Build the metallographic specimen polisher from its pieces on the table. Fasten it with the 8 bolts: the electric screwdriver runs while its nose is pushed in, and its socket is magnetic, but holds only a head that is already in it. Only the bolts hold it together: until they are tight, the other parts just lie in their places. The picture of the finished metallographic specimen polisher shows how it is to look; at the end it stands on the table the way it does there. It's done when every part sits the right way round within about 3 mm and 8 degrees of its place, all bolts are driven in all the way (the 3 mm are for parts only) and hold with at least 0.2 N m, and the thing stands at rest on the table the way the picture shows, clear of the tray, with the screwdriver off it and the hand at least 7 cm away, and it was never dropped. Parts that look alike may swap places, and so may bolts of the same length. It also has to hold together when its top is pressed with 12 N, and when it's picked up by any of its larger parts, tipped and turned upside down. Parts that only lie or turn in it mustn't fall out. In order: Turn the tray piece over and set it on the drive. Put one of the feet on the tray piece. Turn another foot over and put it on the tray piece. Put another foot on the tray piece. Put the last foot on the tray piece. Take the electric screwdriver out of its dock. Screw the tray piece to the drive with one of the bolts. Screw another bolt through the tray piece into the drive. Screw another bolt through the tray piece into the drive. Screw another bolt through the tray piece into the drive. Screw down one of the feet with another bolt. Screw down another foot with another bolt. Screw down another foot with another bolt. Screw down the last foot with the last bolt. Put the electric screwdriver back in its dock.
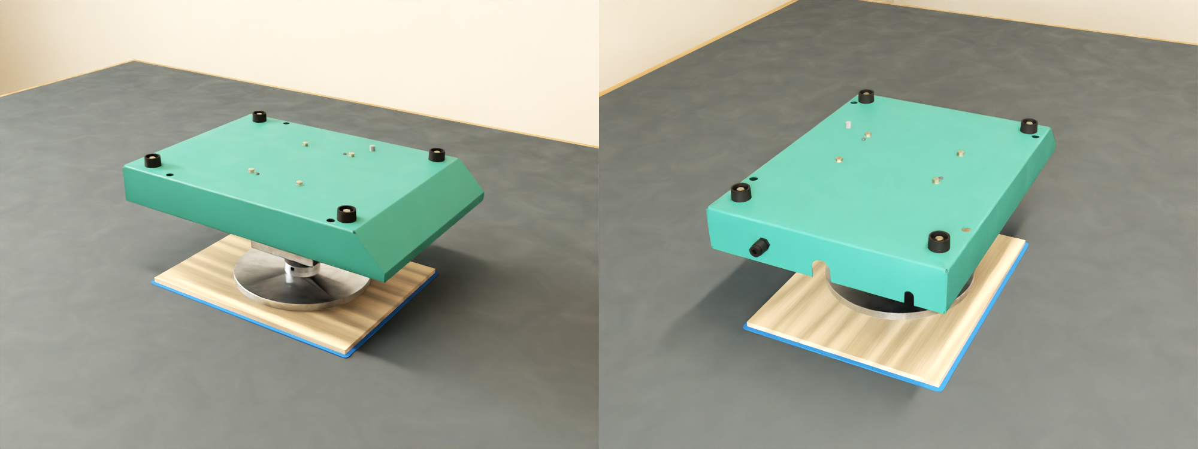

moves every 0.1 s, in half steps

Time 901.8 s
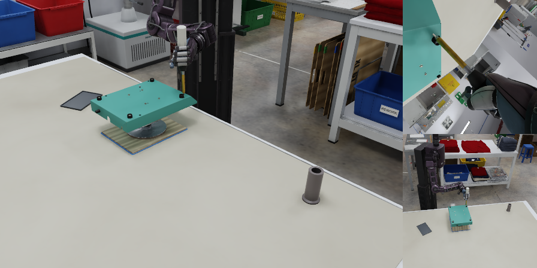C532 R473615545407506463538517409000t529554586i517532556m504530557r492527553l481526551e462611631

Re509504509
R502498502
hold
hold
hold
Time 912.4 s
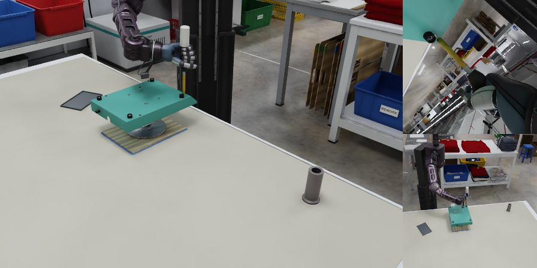C532 R498615541583505444554518582000t529554586i517532556m504530557r492527553l482526551e435585608

hold
hold
hold
hold
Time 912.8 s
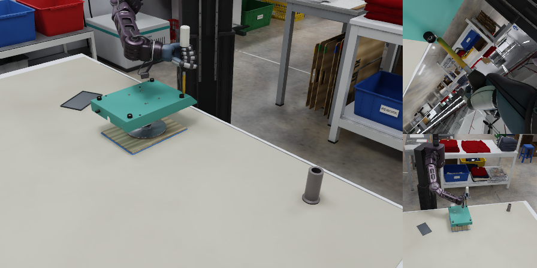C532 R498615541583506444555518582000t529554586i517532556m504530557r492527553l482526551e434584608

hold
hold
Ri500506492m500510493
hold
R502498500
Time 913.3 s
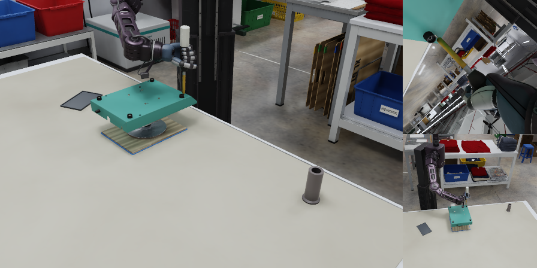C532 R498615541583506444555518582000t529554586i517532556m505530557r492527553l482526551e435584608

hold
R502496502
R502492502r499511493
R502490502
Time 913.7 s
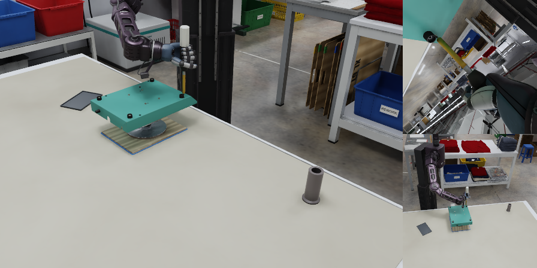C532 R498615541583505444555517582000t529554586i517532556m505530557r493527553l482526551e434584608

R502490502
R502494502
Rl500509489
hold
R500498504500500502500
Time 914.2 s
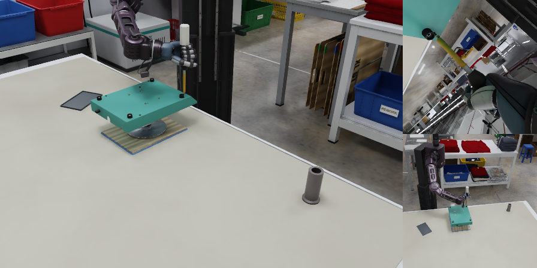C532 R498614541583505444555517582000t529554586i517532556m505530557r493527553l482526551e434584608

hold
hold
R502498502
Rr498510492
Ri501506492l499509489
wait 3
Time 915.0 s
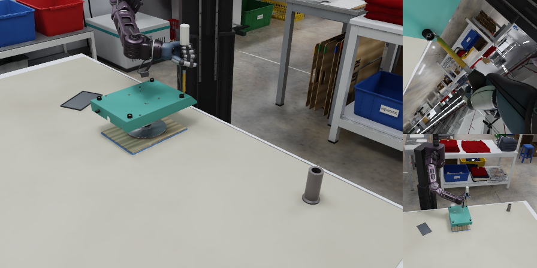C532 R498614541583505444555518582000t529554586i517532556m505530557r492527553l481526551e434584608

hold
hold
hold
hold
hold
Ri500506492
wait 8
Rm499510494
hold
hold
Ri500506491
Rr499511493
Rl500509488
Rm500509493
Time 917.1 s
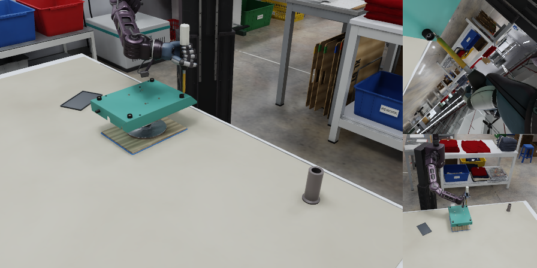C532 R498614541583505444555518582000t529554586i517532556m504531557r492527553l481526551e434584608

R500496500502506502500
R497496494502522502500
R495496490500540502500
R491496489500550502500
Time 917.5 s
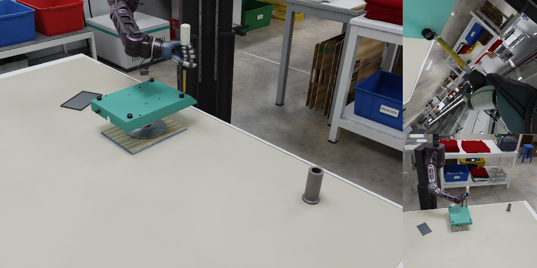C532 R497614539576506435563517576000t529554586i517532556m505530557r492527553l482526551e430584612

R489494489500554502500
R487494489500554502500
R487494491500554500500r498510492
R485496493500556500500
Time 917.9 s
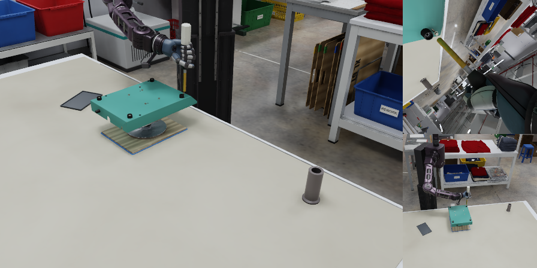C532 R493613536546507411587518546000t529554586i517532556m505530557r492527553l482526551e424585621

R484496495500556500500
R482496500500556502500
R482498502500556502500
R482500504500556500500
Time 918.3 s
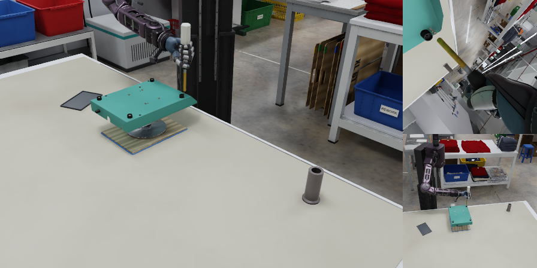C532 R487613534502507400598518503000t529554586i517532556m505530557r492527553l482526551e423587626

R482500506500556500500
R483500508500556500500
R485500509500556502500r499510492
R487500511500556502500
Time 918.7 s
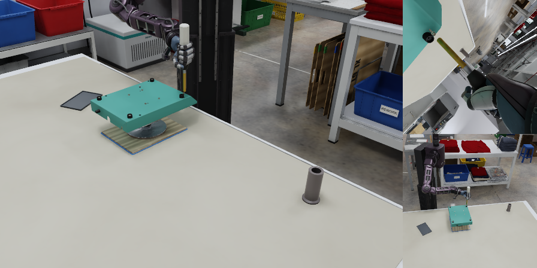C532 R482613535463507408592518464000t529554586i517532556m505530557r492527553l482526551e429594629

R487498513500556500500
R487498515500558500500
R487500515500556500500
R489500517500556500500e591544506
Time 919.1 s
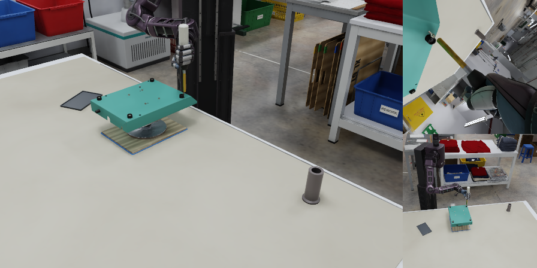C532 R477613539429507430570518431000t529554586i517532556m505530557r492527553l482526551e444605631

R494500519500554500500l499509489e601542511
R498500518500548502500e606536516
R499500514500538502500e592526516
R501498510500522500500
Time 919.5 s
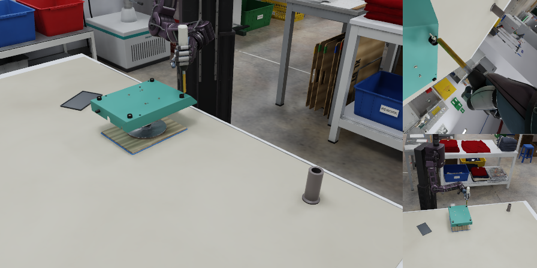C532 R475614543410507458543519412000t529554586i517532556m505530557r492527553l481526551e464612633

hold
R500498502r499511493
hold
hold
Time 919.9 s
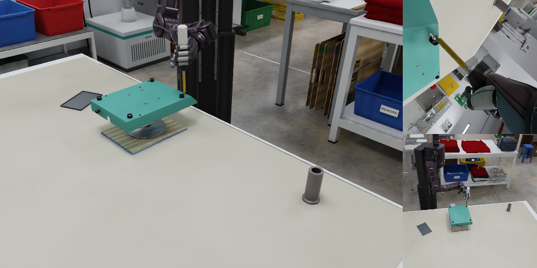C532 R474614543408507461540519410000t529554586i517532556m505530557r493527553l481526551e466613634

R504498502
R504498502500500498500
R502498502
hold
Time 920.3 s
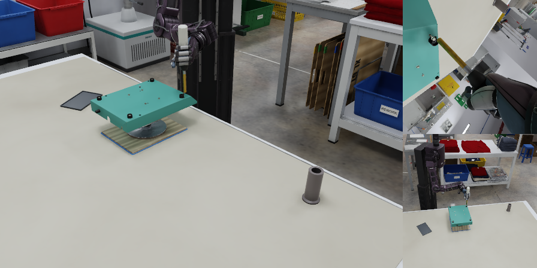C532 R475614543408507461540518410000t529554586i517532556m505530557r493527553l481526551e467613634

hold
Rr498510493
hold
hold
hold
hold
hold
Ri501506492
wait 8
Rl500509488
Rr499510492
Ri500506492
hold
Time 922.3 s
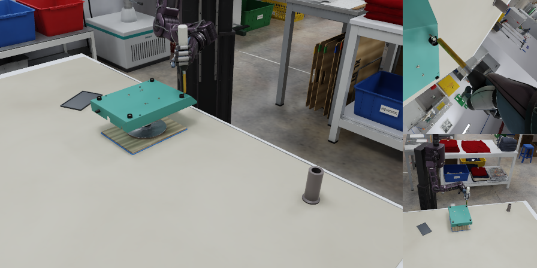C532 R475614543408507461540519410000t529554586i517532556m505530557r492527553l482526551e467613634

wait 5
Rr499511493
hold
R500498504e505504508
R497498506l499509489
R495500507e507506515
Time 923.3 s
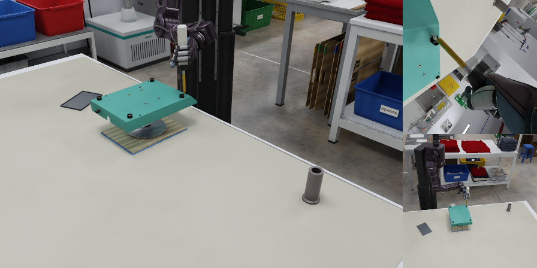C532 R474614544408507461540519410000t529554586i517532556m505530557r493527553l482526551e467613635

R495502507
R499502506
Rr498510493
R502500502
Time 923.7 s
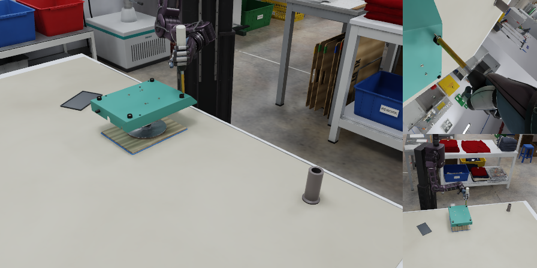C532 R473614545408507461540518410000t529554586i517532556m505530557r492527553l481526551e468614637

Rl500509489
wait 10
R504500502
hold
R502500500l499509489
